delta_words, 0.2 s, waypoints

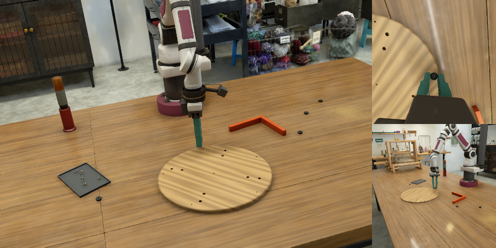R -21 594 1069, 1 100 0, 6 0 100, 15. Camera 634, -5 45 89, 99 10 0

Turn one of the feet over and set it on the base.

R right 4 down 4 tipaway 0 close 3
